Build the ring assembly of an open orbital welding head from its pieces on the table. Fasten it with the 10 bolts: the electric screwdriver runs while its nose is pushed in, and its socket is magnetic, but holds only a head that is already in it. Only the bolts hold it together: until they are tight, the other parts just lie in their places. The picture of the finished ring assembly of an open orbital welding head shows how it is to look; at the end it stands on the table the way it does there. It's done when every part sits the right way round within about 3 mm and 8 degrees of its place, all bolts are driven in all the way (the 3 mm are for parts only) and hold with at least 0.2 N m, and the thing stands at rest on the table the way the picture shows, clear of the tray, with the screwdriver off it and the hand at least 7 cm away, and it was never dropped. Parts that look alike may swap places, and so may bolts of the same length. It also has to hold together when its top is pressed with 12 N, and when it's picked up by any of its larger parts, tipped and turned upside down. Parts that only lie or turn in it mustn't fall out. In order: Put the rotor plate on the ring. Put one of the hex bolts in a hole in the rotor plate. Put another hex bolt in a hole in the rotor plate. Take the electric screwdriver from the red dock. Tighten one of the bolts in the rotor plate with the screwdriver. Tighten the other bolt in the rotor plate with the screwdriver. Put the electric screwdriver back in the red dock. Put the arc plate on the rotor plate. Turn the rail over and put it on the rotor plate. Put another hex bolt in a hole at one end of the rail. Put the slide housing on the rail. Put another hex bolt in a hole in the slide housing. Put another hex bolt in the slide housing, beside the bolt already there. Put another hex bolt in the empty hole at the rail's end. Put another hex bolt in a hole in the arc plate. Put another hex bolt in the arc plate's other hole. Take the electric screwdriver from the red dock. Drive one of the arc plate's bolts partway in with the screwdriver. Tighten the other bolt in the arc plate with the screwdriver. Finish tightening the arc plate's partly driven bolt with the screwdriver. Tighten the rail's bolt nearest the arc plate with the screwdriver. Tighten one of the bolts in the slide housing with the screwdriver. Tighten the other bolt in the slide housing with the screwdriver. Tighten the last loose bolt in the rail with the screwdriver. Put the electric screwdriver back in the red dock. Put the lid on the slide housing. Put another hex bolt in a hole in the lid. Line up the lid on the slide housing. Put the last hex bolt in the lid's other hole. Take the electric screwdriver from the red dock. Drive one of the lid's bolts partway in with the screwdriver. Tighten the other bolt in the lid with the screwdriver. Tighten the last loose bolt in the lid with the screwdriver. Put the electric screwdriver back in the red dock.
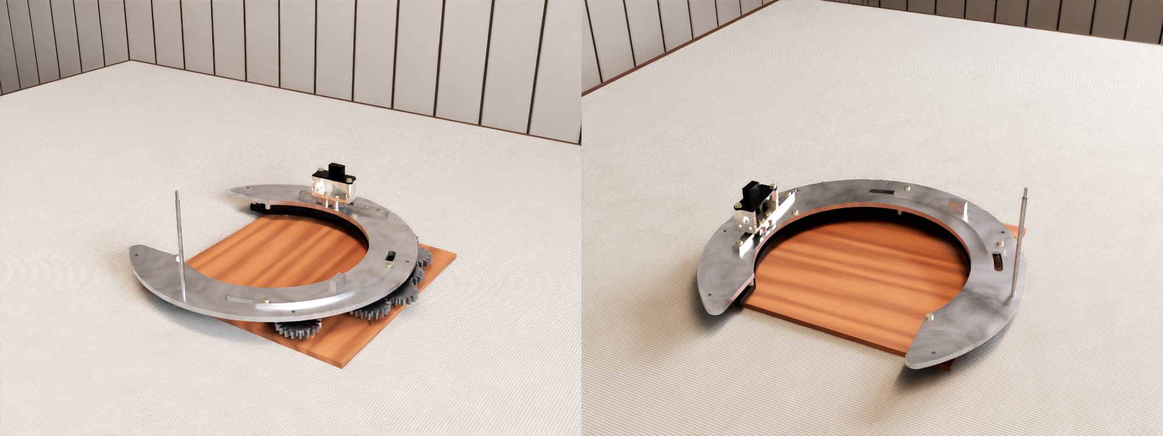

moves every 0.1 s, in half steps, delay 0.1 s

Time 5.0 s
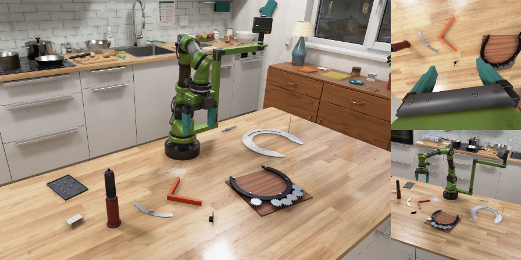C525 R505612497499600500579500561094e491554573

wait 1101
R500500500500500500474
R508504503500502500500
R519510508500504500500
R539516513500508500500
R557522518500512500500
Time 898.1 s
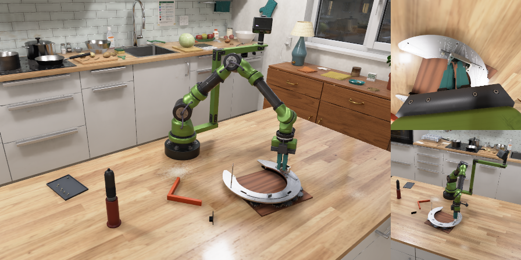C525 R593671534504600494593495462010e541574581

hold
hold
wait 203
R500492500
R502478500e497496510
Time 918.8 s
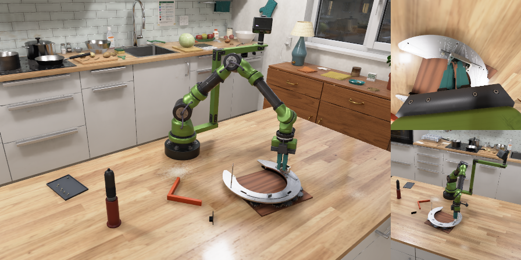C525 R593671534503600494593495462010e541574581

R496460500498502500500
R482438499498508502500
R466426493496516504500
R455424490494522504500e451462510
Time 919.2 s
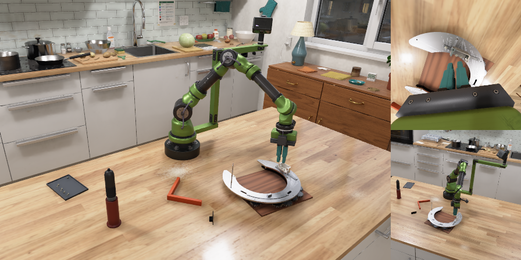C525 R590660534503600493591495458010e537570584

R443432486494524504510
R430444476496526506500e444466498
R420458470496524506500e441468487
R414470465496520506500
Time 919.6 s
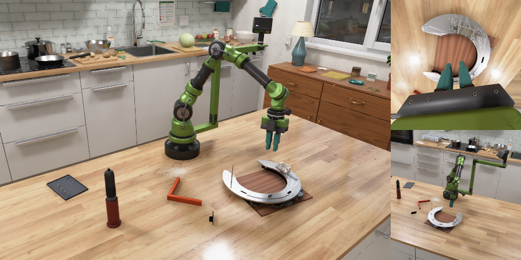C525 R576646530498599488582495442020e525562586

R415480463496518506500
R415486459498516504500
R413490457498514504500
R411494457498514506500
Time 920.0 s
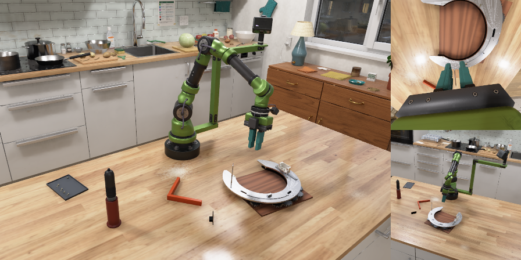C525 R557642522494599486573495432020e514557584

R411494455498514504500
R413496453498514504500
R411496453498514504500
R409494457498514504500
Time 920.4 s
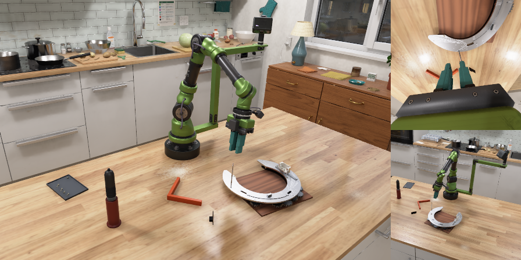C525 R538641512489598486566496425020e506555582

R409496461498512504500
R406498465498512504500
R404500466498512504500
R404502468498512506500
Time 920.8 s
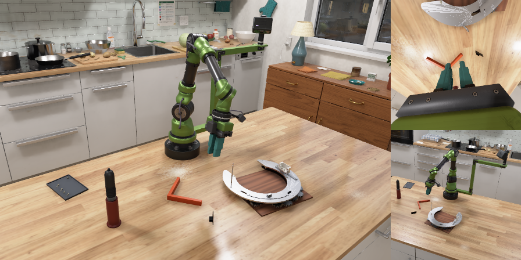C525 R517640504485598485558497419020e502554580

R404502472498512506500
R403500480498514504500
R403500484498514504500
R405500487498512504500
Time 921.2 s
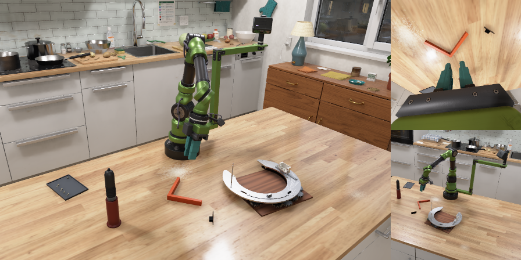C525 R495640498481597486550497413020e499554578

R404500493500512504500
R404498495500512504500
R404498499498512504500
R404498503498512504500
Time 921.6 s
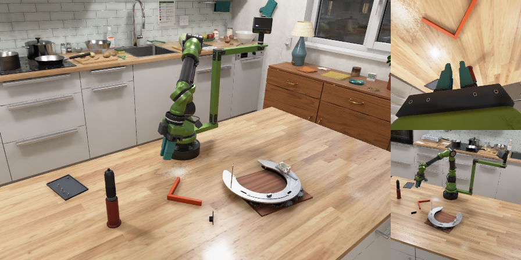C525 R473640497477597487542498409020e498554575

R401500506500512504500
R403502511500510504500
R403502513500510504500
R403500513500512504500
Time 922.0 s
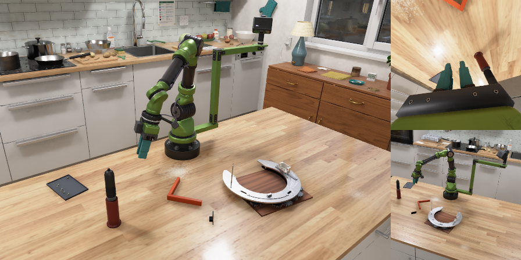C525 R452640499474596489534498406020e497555571

R405500513498512504500
R404502517498510504500
R402502520500510506500
R402506520500512506500
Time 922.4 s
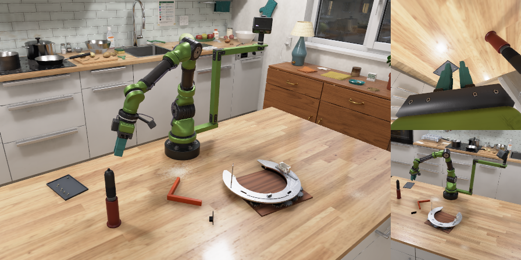C525 R430641503471595490526498403020e495557564

R402508517500512504500
R402508517500512504500
R404510519500514504500
R406514517500514504500
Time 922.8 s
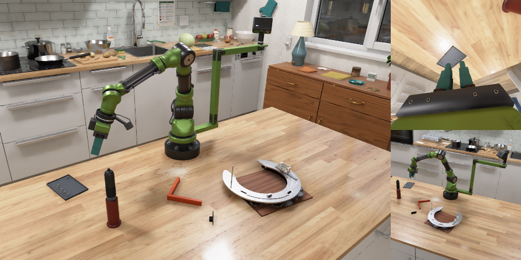C525 R408642507467594494516499401020e488561554

R407520513500514506500
R409528511500516506500
R415540509500518506500
R421552508500518506500
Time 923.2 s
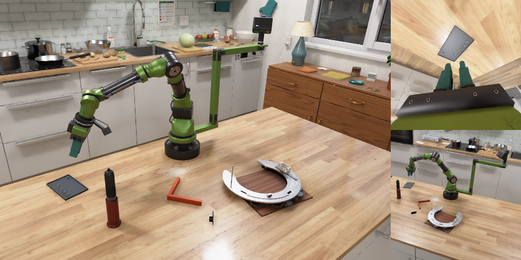C525 R388648511464593498504500400020e477568543

R433562505499518508500e460560449
R446572500499520508500
R458574497501520508500
R468570494502516506500
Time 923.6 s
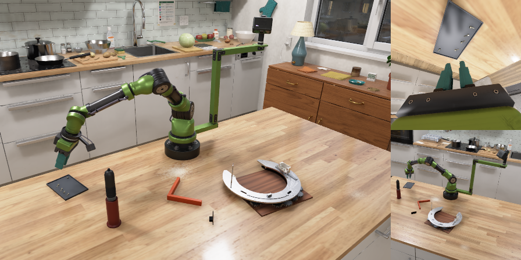C525 R374663512459591504489500401020e467581533

R476562494500512504500
R482552495500510504500
R486538497
R490526497
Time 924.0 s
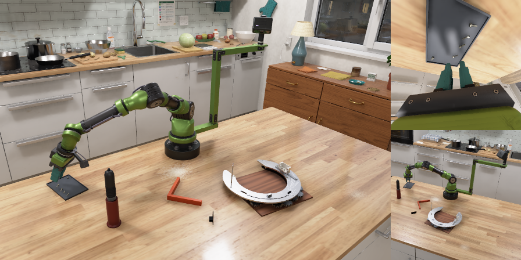C525 R369675511457590509480500402020e462593526

R496516498
hold
R500500500500502500500
hold
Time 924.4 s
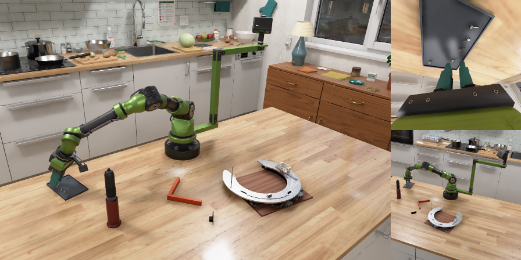C525 R368678511457590509480500402020e460595525

hold
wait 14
R498504502
R498510502
R496514502500502500500
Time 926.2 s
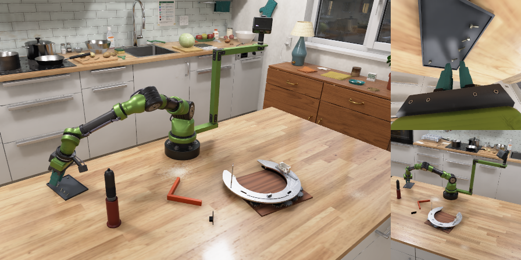C525 R367679511457590509480500402020e460596525

R496516502
R496514502500502500500
R498510500502502500500
R500506500
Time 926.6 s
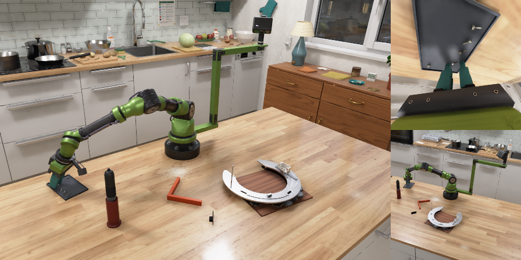C525 R367682511457590510478501402020e459598525

hold
R500502500500500500480
hold
hold
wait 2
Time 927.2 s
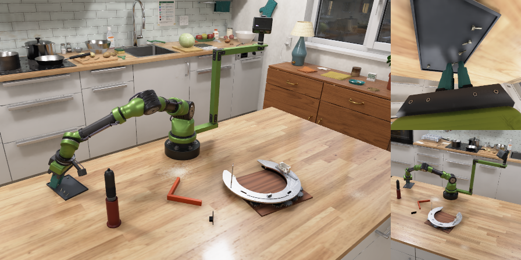C525 R366682511457590511478501402014e459599524

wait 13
R500492500
R502478500500502500500
R516464499496512494500
R534460497495524488500
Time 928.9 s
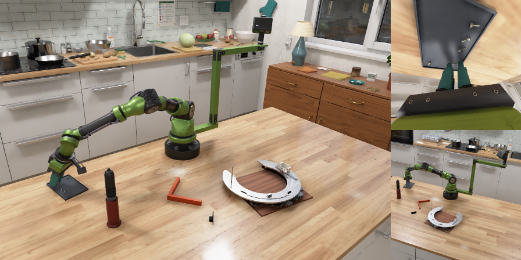C525 R367679511458590511476501403014e460598525

R548462496495534482500
R558470497494540479500
R563478495491544481500
R565484493491546483500
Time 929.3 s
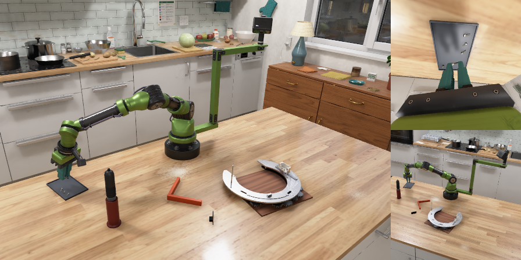C525 R378671510474595515451500413014e463594525

R565490493491548487500
R567496491491550489500
R569500491493550491500
R571502491494548496500
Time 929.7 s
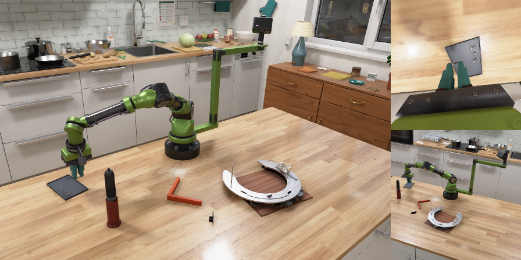C525 R393669508488598515422500437014e469592524

R571502491498548498500
R569502491500550498500
R569502493504550500500e553514486
R569500493508550501500
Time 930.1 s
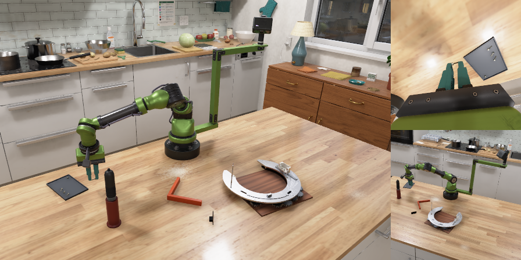C525 R409670506495598517404500470014e480591522

R569502493510548501500
R567504495512548501500
R565512495514546499500
R563518495516544497500
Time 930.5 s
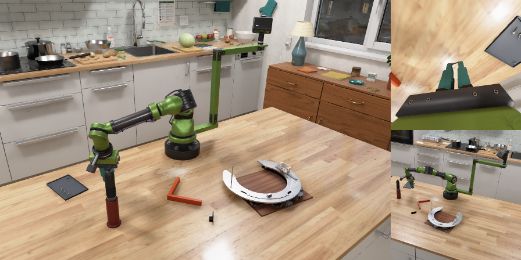C525 R424670505502597525400500508014e491595520

R557522494516540495500
R548522496517534493500
R540524495515528493500
R533528494512524495500
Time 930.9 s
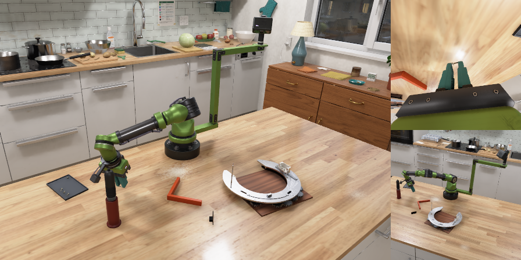C525 R436675504514593535407500536014e495601517

R524530496508518497500
R516528497506510496500
R508524499502506498500
R502516498
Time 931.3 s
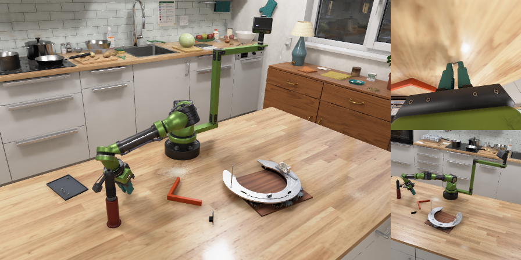C525 R440681503520590539412500547014e494607515

R500508500
hold
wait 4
R500500500500500500515
R500500500500500500507
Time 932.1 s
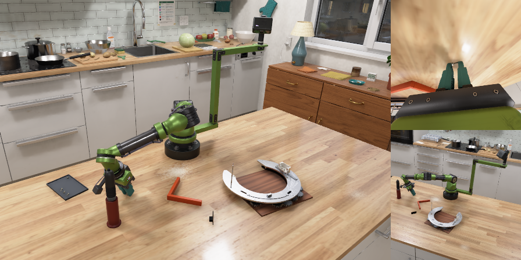C525 R440683503520590538412500547014e494608515

hold
hold
hold
hold
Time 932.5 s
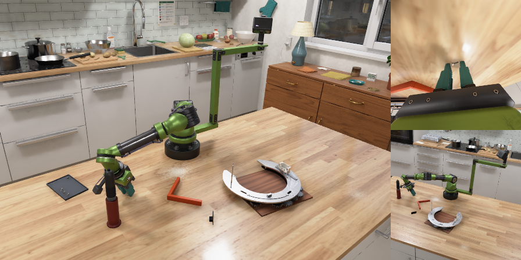C525 R440683503520590538412500547021e494608515

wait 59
R500490500
R500476500
R502456500502496498500
R500438502504490498491
R498422500504486498500
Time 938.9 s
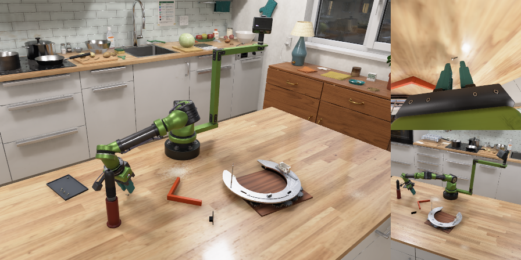C525 R441677503520590539411500546021e494605516

R498412498506482498500
R498406500506480498500
R500404500506478496500
R500408498510472497500
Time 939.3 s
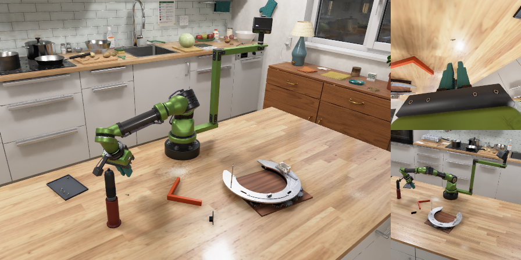C525 R440658502516588545406500534012e493594521

R500416496512466499500
R500434496514460499500
R502452498516454499500
R504474496516450499500
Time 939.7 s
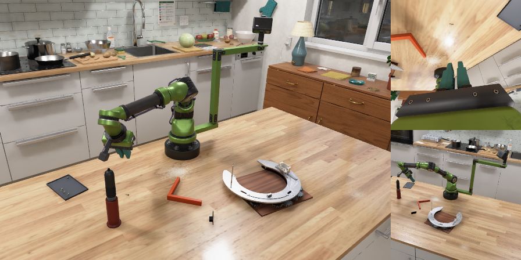C525 R440640502504584555400499509012e492585526

R504492494516448501500
R502502494516450503500
R502502494516450505500
R500504496515450507500
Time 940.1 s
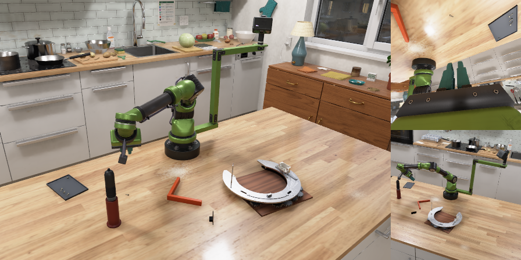C525 R441637501481576562404500470012e498584527

R500508494513450507500
R502528494511452509500
R502552496511454511500
R502574498509460509500
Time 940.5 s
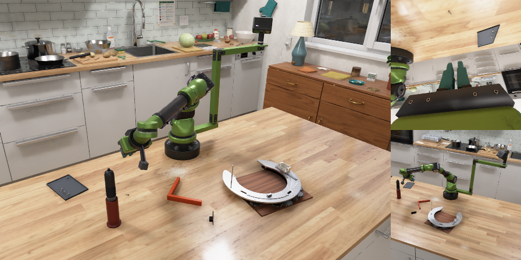C525 R441640499454568557423500437012e508583531

R500588498506466506500
R500590498504472506500
R502586498504478506500
R502578498502482506500
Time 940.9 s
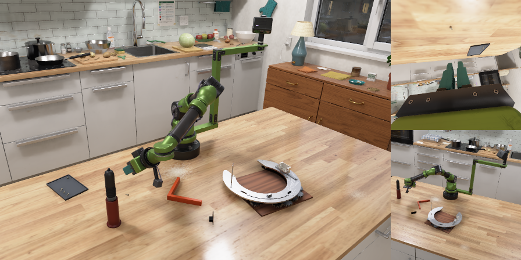C525 R441658499436562546442500418012e516587531

R498568500502484504500
R498556500502488502500
R498544502500492502500
R496530504500494500500
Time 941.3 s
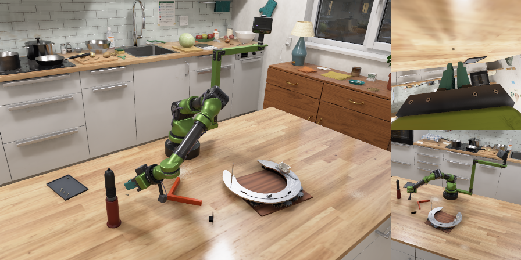C525 R441673499429558539452500412012e520595528

R494518506
R496508504
hold
hold
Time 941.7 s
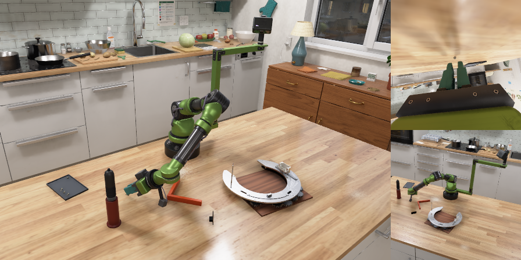C525 R440678500428558537455500411012e521598527

R500500500
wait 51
R498502500
R496508502500498500500
R496514502500496500500
R494514504500494500500
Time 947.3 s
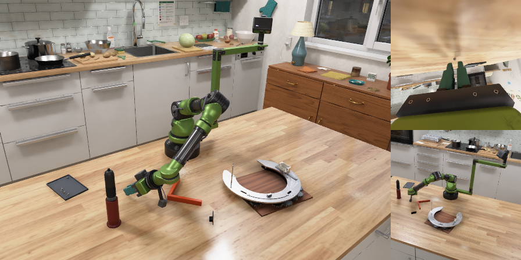C525 R440679500427558536456500410012e521598526

R494512502500494500500
R496510502
R498506502500498500500
hold
